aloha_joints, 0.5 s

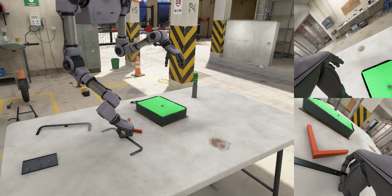R joints -6 3 70 45 -47 -77, 334 -200 0, 1 1 -100, 62 78 1, 0, tips 15 37 107, 22 56 108, 5 45 64, -12 42 57, -27 39 52. L joints -14 7 130 11 -74 -4, 400 270 320, 8 -2 -100, -98 17 -9, 96, tips 15 13 122, 26 -106 124, 5 -106 125, -16 -106 122, -40 -102 103. Torso joints 676. Base. Camera 951 -1031 641, -47 80 -37, 87 50 -1
[-0.244, 0.127, 2.278, 0.199, -1.300, -0.076, 1.00, 0.015, 0.013, 0.122, 0.026, -0.106, 0.124, 0.005, -0.106, 0.125, -0.016, -0.106, 0.122, -0.040, -0.102, 0.103, -0.106, 0.051, 1.223, 0.779, -0.826, -1.345, 0.00, 0.015, 0.037, 0.107, 0.022, 0.056, 0.108, 0.005, 0.045, 0.064, -0.012, 0.042, 0.057, -0.027, 0.039, 0.052, 0.676, 0.000, 0.000, 0.000]

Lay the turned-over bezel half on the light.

[-0.243, 0.126, 2.277, 0.199, -1.300, -0.076, 1.00, 0.015, 0.013, 0.122, 0.026, -0.106, 0.124, 0.005, -0.106, 0.125, -0.016, -0.106, 0.122, -0.039, -0.102, 0.104, -0.138, 0.054, 1.312, 0.746, -0.866, -1.292, 0.00, 0.016, 0.040, 0.106, 0.022, 0.053, 0.107, 0.005, 0.045, 0.064, -0.012, 0.042, 0.057, -0.027, 0.038, 0.053, 0.676, 0.000, 0.000, 0.000]
